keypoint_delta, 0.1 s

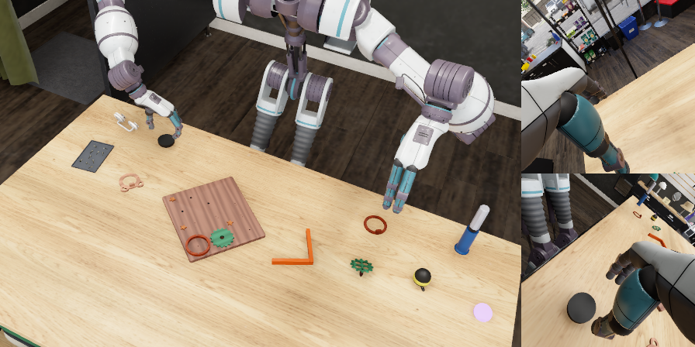R -289 1292 1442, 1 100 -1, 95 -2 -32, 82, tips 22 6 153, 30 109 155, 6 109 154. L 368 866 811, 0 100 0, 43 0 91, 119, tips 21 13 152, 30 -130 154, 6 -130 154. Base. Camera 2149, 4 72 69, 100 -5 0

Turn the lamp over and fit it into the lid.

R497532513501499489497501510t500500500i500500500m500500500 L500500500 B500500500
